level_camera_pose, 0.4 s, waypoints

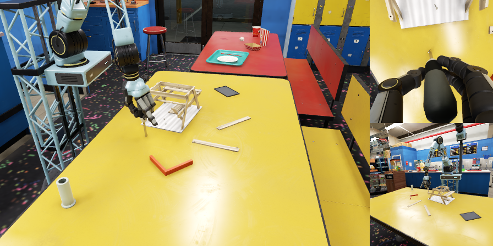R -207 593 1131, 9 99 6, 84 -4 -54, 23, tips 0 -20 175, 30 19 177, 0 26 178, -30 108 171. Base. Camera 729, 0 49 87, 100 1 0
R448648533509599506584496446023t500500500i500500500m500500500r500500500 B500500500

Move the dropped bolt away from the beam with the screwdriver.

R448644532509599506584496446008t500524490i500480492m500481493
